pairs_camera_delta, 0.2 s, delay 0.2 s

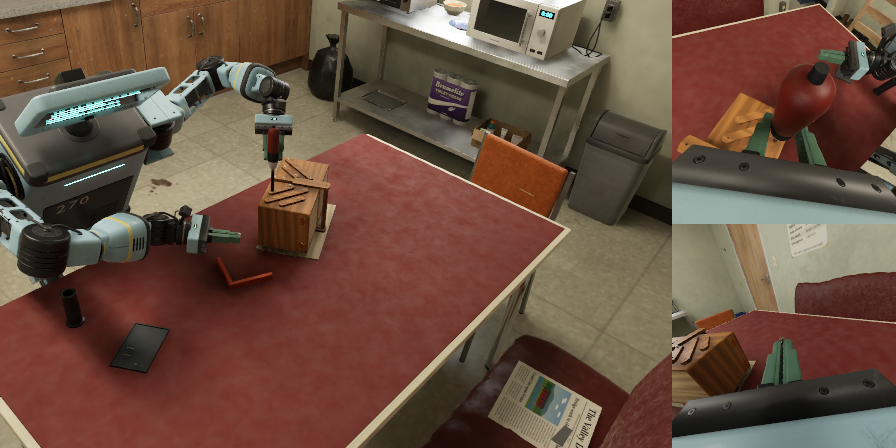R -267 37 1552, 98 11 17, 7 59 -80, 2. L -187 -202 1728, 0 98 -18, -99 -2 -11, 33. Base. Camera 1174, 8 -80 -59

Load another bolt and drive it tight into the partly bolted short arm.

R: position x=+0 y=+0 z=+0 grip=-2 | L: position x=+0 y=+2 z=+1 rotation rx=+0.1 ry=+0.0 rz=+0.0 grip=-10
